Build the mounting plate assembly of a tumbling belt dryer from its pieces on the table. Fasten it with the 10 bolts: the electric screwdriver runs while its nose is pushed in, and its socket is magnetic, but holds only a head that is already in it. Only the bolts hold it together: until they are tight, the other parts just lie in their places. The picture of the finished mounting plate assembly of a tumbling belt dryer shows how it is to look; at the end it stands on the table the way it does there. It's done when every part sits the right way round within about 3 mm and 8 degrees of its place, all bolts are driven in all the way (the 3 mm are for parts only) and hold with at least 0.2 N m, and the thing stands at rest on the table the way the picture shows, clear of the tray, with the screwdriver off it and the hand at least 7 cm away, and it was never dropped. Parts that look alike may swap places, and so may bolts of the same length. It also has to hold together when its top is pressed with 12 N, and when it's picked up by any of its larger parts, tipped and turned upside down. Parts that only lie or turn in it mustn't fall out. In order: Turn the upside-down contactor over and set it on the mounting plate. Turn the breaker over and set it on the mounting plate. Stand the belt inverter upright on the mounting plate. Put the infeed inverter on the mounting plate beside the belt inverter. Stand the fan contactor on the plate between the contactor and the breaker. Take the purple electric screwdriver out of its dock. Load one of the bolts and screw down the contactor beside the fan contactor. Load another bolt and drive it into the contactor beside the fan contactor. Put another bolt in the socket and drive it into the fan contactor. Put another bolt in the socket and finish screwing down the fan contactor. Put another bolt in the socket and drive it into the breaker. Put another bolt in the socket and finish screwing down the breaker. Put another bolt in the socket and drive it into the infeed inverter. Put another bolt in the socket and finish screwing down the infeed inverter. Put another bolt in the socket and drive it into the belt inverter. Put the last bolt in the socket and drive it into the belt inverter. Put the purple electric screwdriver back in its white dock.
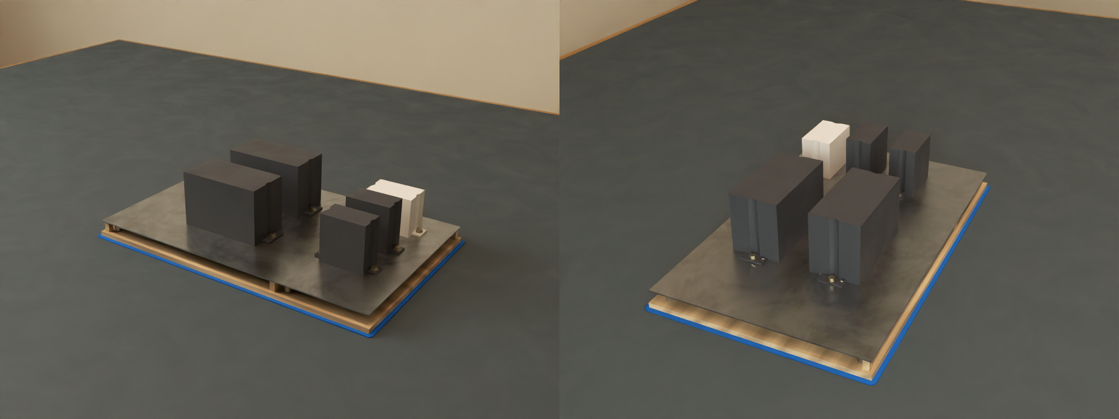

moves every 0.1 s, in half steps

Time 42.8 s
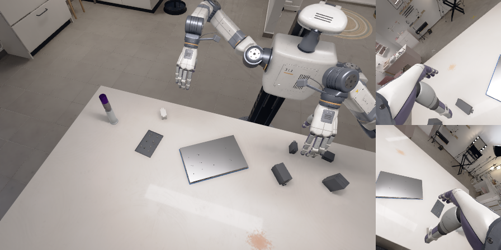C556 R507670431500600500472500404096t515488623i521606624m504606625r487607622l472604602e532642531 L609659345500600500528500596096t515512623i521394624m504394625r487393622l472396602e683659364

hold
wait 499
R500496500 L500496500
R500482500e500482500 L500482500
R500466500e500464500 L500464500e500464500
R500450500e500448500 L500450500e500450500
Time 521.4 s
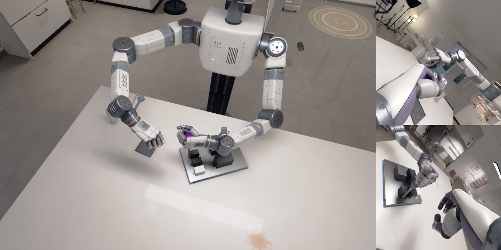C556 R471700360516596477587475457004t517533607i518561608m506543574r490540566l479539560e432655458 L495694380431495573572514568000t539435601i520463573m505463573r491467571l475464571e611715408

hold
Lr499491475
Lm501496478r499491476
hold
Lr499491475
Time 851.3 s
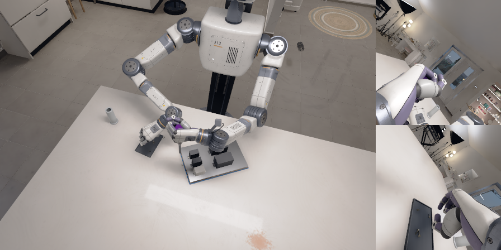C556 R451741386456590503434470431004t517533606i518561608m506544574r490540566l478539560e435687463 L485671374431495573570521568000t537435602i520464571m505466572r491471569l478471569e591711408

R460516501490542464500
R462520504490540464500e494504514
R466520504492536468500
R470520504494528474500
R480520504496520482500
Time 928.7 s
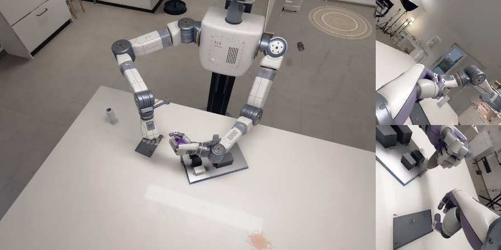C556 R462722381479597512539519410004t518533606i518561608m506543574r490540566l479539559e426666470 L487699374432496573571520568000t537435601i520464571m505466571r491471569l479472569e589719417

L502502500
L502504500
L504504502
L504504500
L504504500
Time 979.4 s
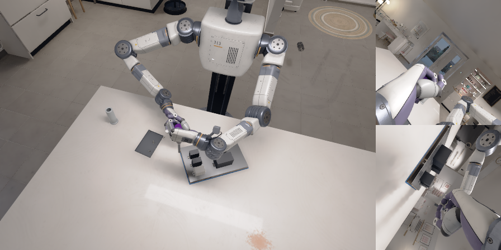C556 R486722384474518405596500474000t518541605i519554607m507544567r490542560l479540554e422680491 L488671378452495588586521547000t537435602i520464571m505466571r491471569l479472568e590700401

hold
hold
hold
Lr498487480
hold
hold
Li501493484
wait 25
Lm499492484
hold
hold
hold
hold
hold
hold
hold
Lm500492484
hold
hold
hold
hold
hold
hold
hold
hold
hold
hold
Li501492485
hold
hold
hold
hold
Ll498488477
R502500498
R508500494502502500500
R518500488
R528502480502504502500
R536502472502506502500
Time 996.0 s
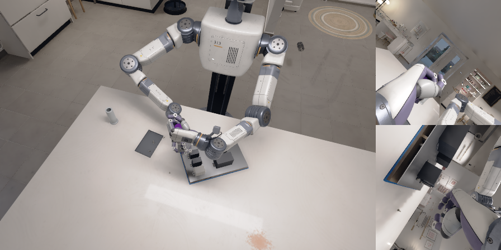C556 R495726362465522409594503465005t518533606i518561607m507544569r490540561l479539556e432683465 L488671378453495588585521547000t537435601i520464571m505466571r491471569l479473568e589700401

Rr500500504l500500502
R500502500l500500502 L500498500
R500504502r500500502 L500492500
R502506504m500500501r500500501 L502486498
R502508508 L504482492498496498500
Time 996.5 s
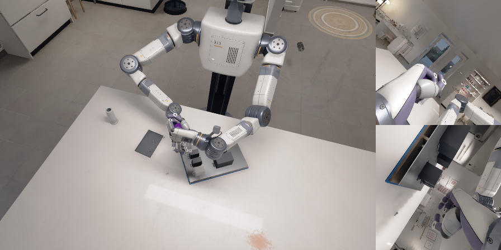C556 R495727362465522409594503465005t518533606i518562607m506543573r490540566l479539559e432684466 L488670377453495588585521547000t537435601i520464571m505466571r491471569l479472568e589699400

R502506510502500498500 L510488480498492498500t497494498
R498500514504504498500 L518500464498486496500
R496496514506504498500 L521508460500484496500e526498492
R498498508e498516516 L512506474l499487477
Re504544526 Lt497494496
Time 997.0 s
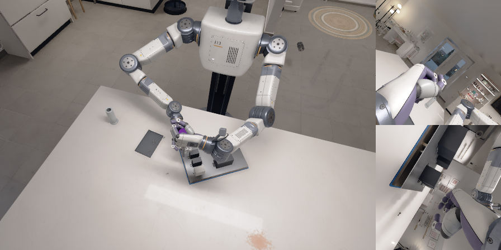C556 R495727364464525410593503463005t518533606i518562607m506543574r490540566l479539559e432684467 L491670370444496583581519555000t537435602i520464571m505466571r491471569l479472568e594699399

Re508556530 L498498502
Re512552530
Re514550530 Li501493484
Re516550528
Re518550526
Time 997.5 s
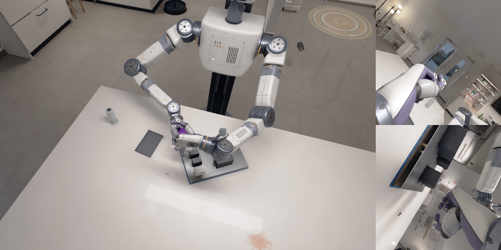C556 R495727364464526410593503463005t518533606i518562607m506543574r490540566l479539559e434697475 L491670370444496583581519555000t537434602i520464571m505466571r491471569l479472568e594699399

Re520548526
R498498502500502500500e520540522 L502498498t497495497
R486486500508508496500t500502499i500498499m500500499r500500499 L512512476498490498500l498487477
R474472496520516492500t500505498i501496498m500500497r500500497l500500498e486470484 L525528448498480494500
R458462487530522490500t500505498i501495498 L531542440498478494500
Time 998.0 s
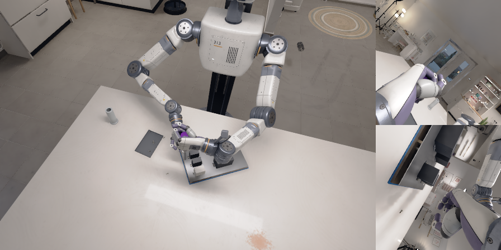C556 R492725364460532414591503459002t518535605i518560607m506543572r490540565l479539559e436701477 L493672365439497579578518560000t537434602i520464571m505466571r491471569l479472568e596700399

R448460483536524488500m500500497r500500497l501500497 L531548450498480496500
R436454479540522485500t500497502i499502502m500500502r500500502l500500502 L522556472500486496500
R434454479542514481500r500500502l500500502 L516556488
R434452477544504477500 L510554498
R432456477542498475500m500501502r500500502l500500501 L508546502
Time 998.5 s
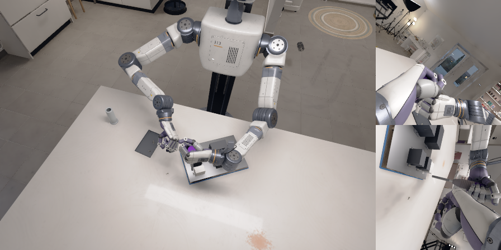C556 R477715360456564437585507448002t518534606i518560608m506543573r490540565l479539559e430681469 L498686358431498573571516568000t537434601i520464571m505466571r491471569l479472568e600705402

R436456477538496472500t500499500e492442482 L504538504t497496498
R446464481532494474500r500500501 L504530502
R464472488524492478500 L502520502e504502502
R478482492516494486500 L502512500
R490490496 L502506500
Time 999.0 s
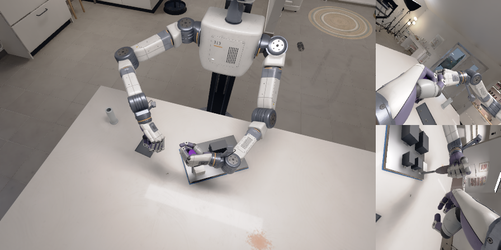C556 R465708356473585454589503454004t518533606i518561608m506544574r490540566l479539559e430671464 L499693358431498573572516568000t537435602i520464571m505466571r491471569l479472568e600707403

R496498500502500498500 Li502493484
hold
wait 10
Lt498496497
hold
Lm500492484
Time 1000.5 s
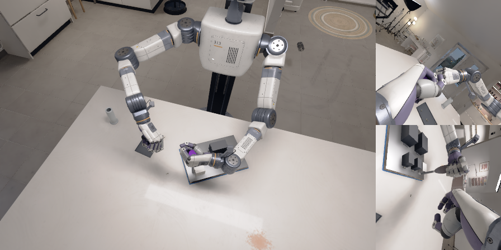C556 R465708356474585455589503454004t518533606i518561608m506544574r490540566l479539559e430671464 L499694358431498573572516568000t537435602i520464571m505466571r491471569l479472568e600707403

hold
hold
Li501493485
Lt497496499
hold
hold
hold
hold
hold
hold
Lt497495497
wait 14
Lt497495497
hold
hold
hold
hold
hold
hold
hold
hold
Lm499492484
Lt497495498
hold
hold
L500496500
L500490500i501493484m500492484
L498480498
L498470498
L496456498
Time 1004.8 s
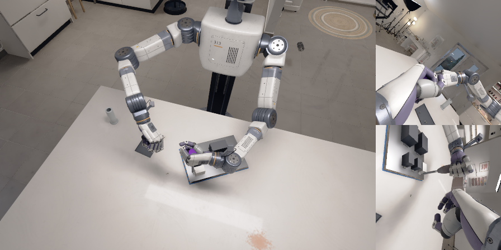C556 R465708356474585455589503454004t518533606i518561608m506544574r490540566l479539559e430671464 L498690358431498573572516568000t537435602i520464571m505466571r491471569l479472568e600706402

L496438498
L496420500
L494414500e508466476
L494420500
L498440500
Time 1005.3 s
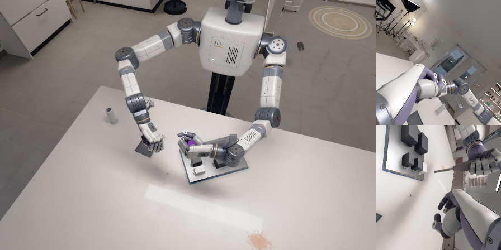C556 R465708356474585455589503454004t518533606i518561608m506544574r490540566l479539559e430672464 L497671357431498573572516568000t537435602i520464571m505466571r491471569l479472568e600699398

L500464500
L500482500
hold
Lt497495497
hold
hold
hold
hold
hold
hold
hold
hold
Lr499487480
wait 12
Lr498487480
hold
hold
hold
hold
hold
Li502493485
hold
hold
hold
hold
hold
hold
hold
hold
hold
hold
Lt496496497
hold
hold
Lt497496498
Li501493484
hold
hold
Lt497496499
hold
hold
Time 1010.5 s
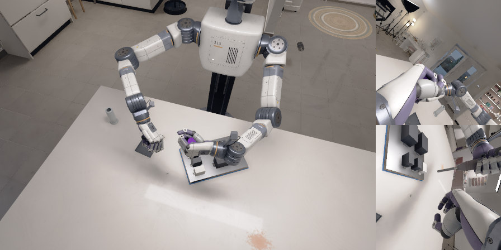C556 R465708356474585455589503454004t518533606i518561608m506544574r490540566l479539559e430672464 L497668357431498573572516568000t537435602i520464571m505466571r491471569l479473568e601697397

hold
hold
hold
hold
hold
Lt498495497
Lm500492485
hold
hold
hold
hold
hold
hold
hold
hold
hold
hold
Lt497495497
hold
hold
hold
hold
hold
hold
hold
hold
Lm500492484
hold
hold
Li502493485
hold
hold
hold
hold
hold
hold
hold
hold
hold
hold
hold
Li501493485
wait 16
Li501493484
Lm499492485
hold
hold
hold
hold
hold
hold
Lt497496498
hold
hold
Lm500492484
hold
hold
hold
Li502493484
hold
hold
Ll499487476
hold
hold
hold
hold
hold
hold
hold
Ll498487477
hold
hold
hold
hold
hold
Lt498496498
Li501493485
hold
hold
hold
hold
hold
hold
hold
hold
hold
hold
Lm500492485
hold
Lt497495497
hold
hold
hold
hold
hold
hold
hold
Lt497496498
hold
Lr499487480
hold
hold
hold
Li501493484
hold
hold
hold
Lr498487480
hold
hold
hold
hold
hold
hold
hold
Lm500492484
hold
hold
hold
hold
hold
hold
Ll499487477
Li502493485
hold
hold
hold
hold
hold
hold
hold
hold
Ll498487477
Lt497495498
hold
hold
Li501493484
hold
Lm499492485
hold
hold
hold
hold
hold
Lt497495497
hold
hold
hold
hold
Lm500492484
hold
hold
hold
hold
hold
hold
hold
hold
hold
hold
hold
hold
hold
hold
hold
Lt498495497
hold
hold
hold
hold
hold
hold
hold
hold
Lt497496497
hold
hold
hold
hold
hold
hold
hold
Lt497496499
Lm500492485
hold
Lt497496498
hold
hold
hold
Li502493485
hold
hold
hold
hold
hold
Ll499487477
hold
hold
hold
Lt497495497
Li501493485
hold
hold
hold
hold
hold
hold
hold
Ll498487478
hold
hold
hold
Lm500492484
Lt498496498
hold
hold
Li501493484
hold
hold
hold
hold
hold
Ll498487477
hold
hold
hold
Lt497496498
hold
hold
hold
Ll499487477
hold
hold
R500504504502502498500
R500510510502508496500
R498524524504516492500 Lm499492485
R496538538508522488500
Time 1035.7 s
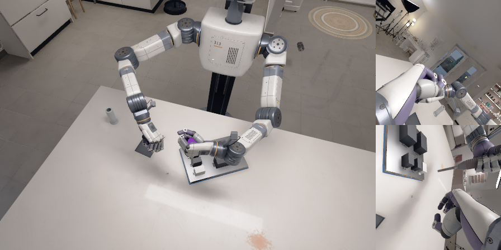C556 R465710359474587457586501449004t518533606i518561608m506544574r490540566l479539559e429672466 L497668357431498573572516568000t537435602i520464571m505466571r491471569l479472568e601697397

R493554550510530484500
R491562556510536482500
R491568560512540478500
R489564560512540478500
R489564562512540478500
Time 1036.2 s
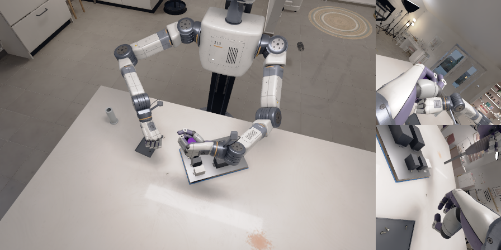C556 R463726373478594474566495425004t518533606i518561608m506544574r490540566l479539559e425677478 L497668357431498573572516568000t537435602i520464571m505466571r491471569l479472568e601697397

R489568566512540478500
R489568562512538480500
R489566558512536480500
R491556546510530484500e496508532 Lt497495497i502493485m500492484l498487477
R492548534508522488500
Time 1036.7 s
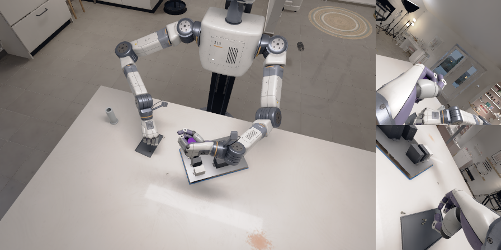C556 R460742388489599489538494408004t518533606i518561608m506544574r490540566l479539559e423682490 L497668357431498573572516568000t537435602i520464571m505466571r491471569l479472568e601697397

R496536520504514492500
R498524510502508496500
R500514504
hold
hold
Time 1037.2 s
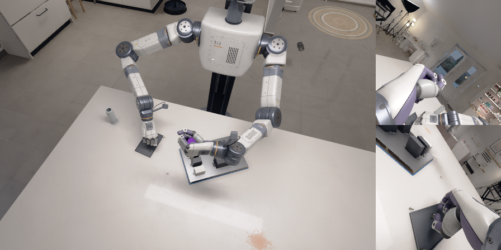C556 R460748391492599492531495405004t518533606i518561608m506544574r490540566l479539559e423683492 L497668357431498573572516568000t537435601i520464571m505466571r491471569l479473568e601697397

Lt497496498
hold
hold
hold
hold
hold
hold
Li501493484
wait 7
Rt500498500i500501500 L498498504
R500508502500502500500 L492500510498500500500
R500518502i500501500 L484502522
R500524502500504500500 L469506540498500502500
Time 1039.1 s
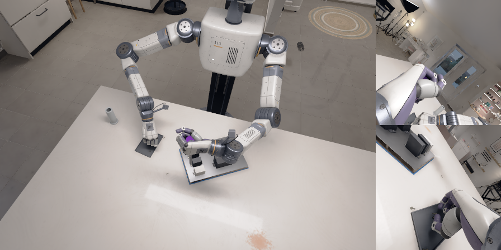C556 R460751391492599492530495405006t518532606i518562608m506544574r490540566l479539559e423684491 L495668360431498573571517568000t537435601i520464571m505466571r491471569l479473568e600698397

R500524500500504500500 L459508555
R500522500 L455510565498500504500
R500520500 L457512563496500504500e492526520
R500516500 L467510550
R498516500t500499502 L480504528
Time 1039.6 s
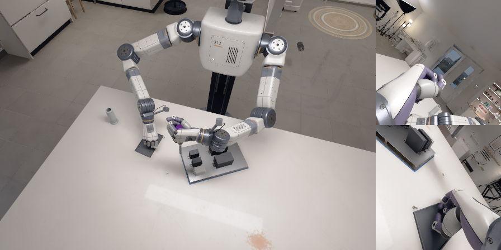C556 R460754391492599492528494404004t517534603i518562608m506544574r490540566l479539559e424686491 L485670374432497573571520568000t537435601i520464571m505466571r491471569l479473568e597705402

R498516500 L490504510500500500500t498495498
Rt501497505
L498500498l499487477
Rt501495506
Rt501494506
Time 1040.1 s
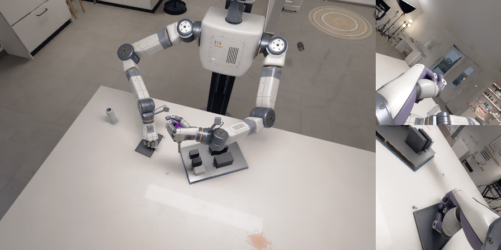C556 R460754391492599492528494404003t517535603i518562608m506544574r490540566l479539559e424686491 L485671375432496573571521568000t537435602i520464571m505466571r491471569l479472568e597706403

Rt502493507
Lm500492485
Rt502492507
hold
Rt502491507
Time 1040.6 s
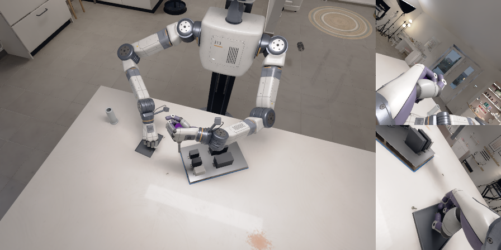C556 R460753391492599491528494404004t517534605i518562608m506544574r490540566l479539559e424686491 L485671375432496573571521568000t537435602i520464571m506466571r491471569l479472568e597706403

hold
R498516504t502491507
R498516504t502491507
Rt501494504 Lt497495496l498487477
R498510502t499501498i500498499
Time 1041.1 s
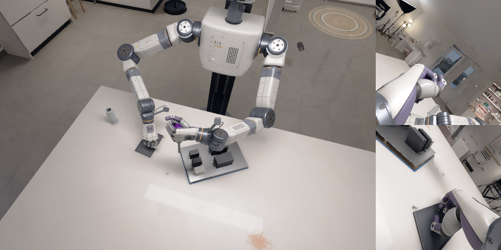C556 R460754391492599492528495404008t519530609i518562608m506544574r490540566l479539559e424686491 L484671375432496573571521568000t537435601i520464571m506466571r491471569l479472568e597706403

Rt499505496i501496498m500500498r500500498l500500499
Rt499507496i501494497m500500497r500500497l500500497
Rt500507498m500500497r500500497l501500497 Lt497496498
Ri500497499m500500497r500500497
Ri500498500m500500497r500500497l501501498
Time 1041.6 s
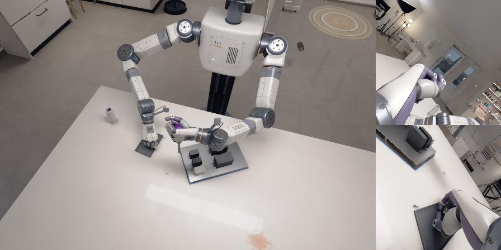C556 R460755391492599492528495404000t518538604i519556605m506544570r490540562l479539556e424686491 L484671375432496573571520568000t537434601i520464571m506466571r491471569l479472568e597706403

Rt500502500i500498500m500500497r500500497l500500498
Rt500502499i500497499m500500497r500500497l500500498
Rt500503499i500496499m500500497r500500497l500500498 Lt497496499
Rt500503499m500500497l500501498
Rt500503500i500497500m500500497r500501498l500501498
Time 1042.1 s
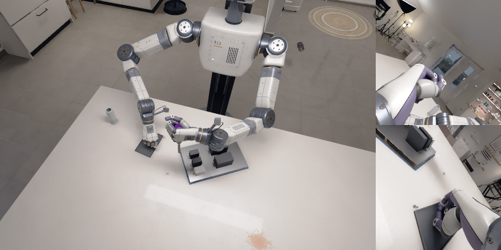C556 R460755391492599492529495404000t518540604i519553605m506544565r490540558l479540553e424686491 L484671375432496573571520568000t537435602i520464571m506466571r491471569l479473568e597706403

Rl500501498
Rt500504499m500501498r500501499
Ri501496498r499501499l500501499
hold
Rt501504498r500501499
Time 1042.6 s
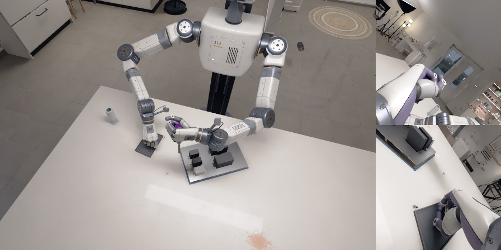C556 R460755391492599492529495404000t518540605i519553606m506545563r490542557l478542551e424686491 L484671375432496573571520568000t537435602i520464571m506466571r491471569l479472568e597706403

R500500500r500502499
hold
R502498500
Li502493485
R502496500
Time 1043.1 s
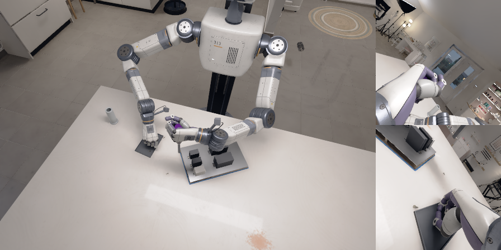C556 R460755391492599492528495404000t518540605i520553606m506545563r490543556l478542551e424686491 L484671375432496573571520568000t537435602i520464571m506466571r491471569l479473568e597706403

R500494500 Lt498495497
R500492500
R500490500
R500492502
hold
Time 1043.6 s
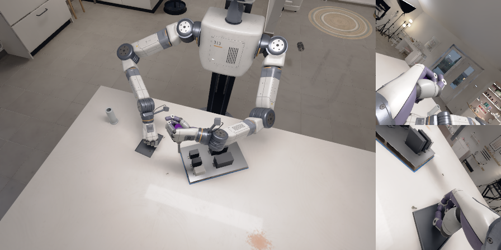C556 R460753391492599492529495404000t518540605i520553606m506545563r490543556l478542551e424686491 L484671375432496573571520568000t537435602i520464571m506466571r491471569l479473568e597706403

hold
R500500500i500496498 Li501493485
hold
Lm500492484
Rt500504498
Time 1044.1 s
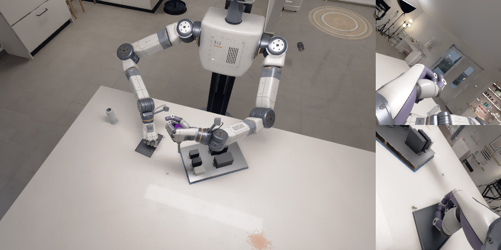C556 R460753391492599492529495404000t518540605i519553606m506545563r490543556l478542551e424685491 L484671375432496573571520568000t537435602i520464571m506466571r491471569l479473568e597706403

R500494500t500503499i501497499
R500486500
R500480500t500502499
R500480500i500498499m500500501r500499501l500500501 Lt497495497
R500486500m500500502
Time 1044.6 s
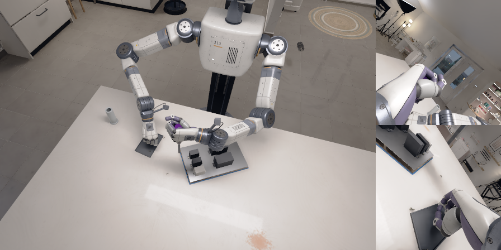C556 R460749391492599492529495404000t518540605i519553607m506545563r490543556l478542551e423684491 L484671375432496573571520568000t537435602i520464571m506466571r491471569l479473568e597706403

Rr500499502l501499501
R500498502t500501499m500500502l501499501
Ri500499499l501499501
Rt500502499i500498499m500499502r500500501l500500501
Rl500500501
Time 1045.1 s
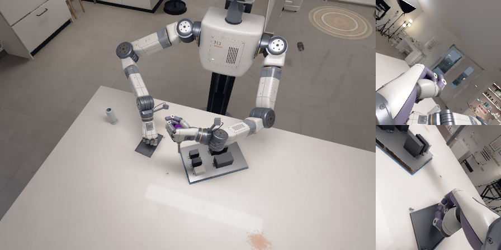C556 R460749391492599492529495404000t518540605i519553607m506544566r490542558l478541553e423684492 L484671375432496573571520568000t537435602i520464571m506466571r491471569l479473568e597706403

hold
Lt497496497
hold
Rt500502500r500500501
hold
hold
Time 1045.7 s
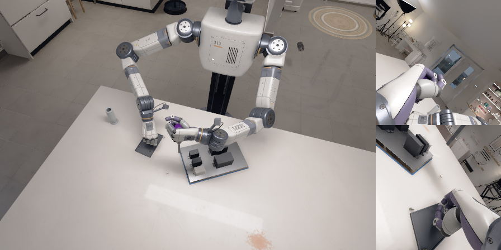C556 R460749391492599492529495404000t518540606i519553607m506544566r490542560l478541554e423684492 L484671375432496573571520568000t537434601i520464571m506466571r491471569l479473568e597706403

hold
Lm499492485
Lt497496499
Li501493484
hold
Rm500500501 Lt497496498
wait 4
Ll499487477
Lm500492484
R502498500
R502494500500500502500
R504490500498498504500 L500500502
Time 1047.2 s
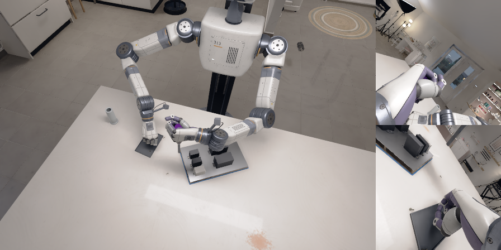C556 R460749391492599492529495404000t518540606i519553607m507544567r490542560l478541554e423684491 L484671375432496573571520568000t537435602i520464571m505466571r491471569l479472568e597706403

R506484500494496506500 L502500502498504498500
R510480500492492510500
R516480500488490514500 L502496502498506500500
R522478498486488516500 L502498502498506500500
R524478498482484520500 L502498502500506500500
